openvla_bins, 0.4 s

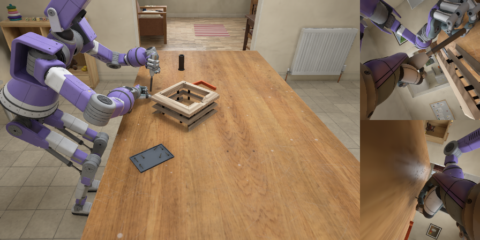R -164 -140 1328, 78 6 62, -53 -44 72, 0, tips 17 39 106, 19 52 108, 7 43 69, -10 41 62. L -98 -265 1222, 72 43 -54, 67 -28 68, 0, tips 36 -65 102, 20 -37 69, 6 -36 68, -9 -32 64. Base. Camera 638, 1 -83 -56

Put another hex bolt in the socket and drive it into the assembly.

128 129 128 128 128 128 0 129 128 128 128 128 128 128 128 128 128 128 128 127 130 129 128 128 128 0 128 128 128 128 128 128 128 128 128 129 128 128 128 128 128
